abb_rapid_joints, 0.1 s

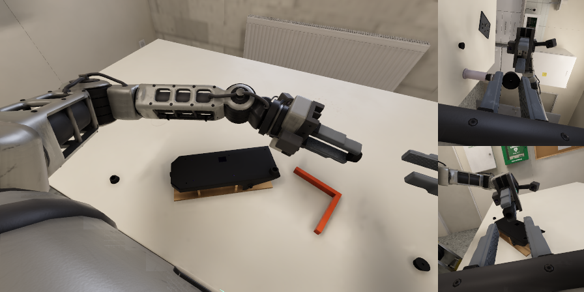R joints 50 70 -67 100 -9 62 -104, 399 -169 236, 0 100 0, 100 0 0, 37. L joints 61 39 -77 109 -46 25 14, 392 -71 228, -1 -99 -14, -13 -14 98, 24. Torso joints 380. Base. Head 27 50. Camera 109 35 488, 57 29 -77, 45 -89 0
T_ROB_R: MoveAbsJ [49.7,70.3,-66.8,100.3,-8.8,61.7,-104.1], vmax, fine, tool0;
T_ROB_R: g_MoveTo 37.2;
T_ROB_L: MoveAbsJ [61.1,38.9,-77.4,109.0,-46.0,24.8,14.1], vmax, fine, tool0;
T_ROB_L: g_MoveTo 24.2;
Set_torso [379.8];
Set_base [0.0,0.0,0.0];
Set_head [26.9,50.0];

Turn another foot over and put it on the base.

T_ROB_L: MoveAbsJ [56.6,31.1,-74.3,103.9,-42.8,22.8,12.9], vmax, fine, tool0;
T_ROB_L: g_MoveTo 0.0;
Set_base [0.1,0.0,0.0];
